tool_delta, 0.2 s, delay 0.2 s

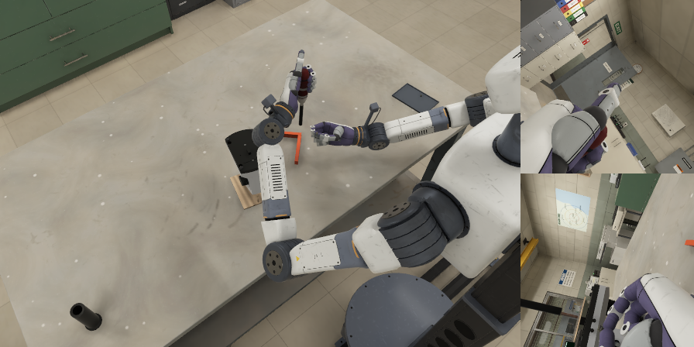R 113 985 834, -69 -37 -62, -71 20 67, 0, tips 18 40 106, 19 53 107, 6 44 68, -10 42 60, -22 40 55. L 123 744 843, 95 -16 27, 29 11 -95, 0, tips 68 -94 79, 22 -40 78, 5 -38 75, -11 -36 71, -29 -46 74. Base. Camera 1165, -5 81 58, 100 6 0

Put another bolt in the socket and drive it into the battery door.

R499529540503502468501t500502499i500499499m500500499r500500499l500500500 L500500500500499500500t496498501i500500496m500499495r500499496l500500499 B500500500
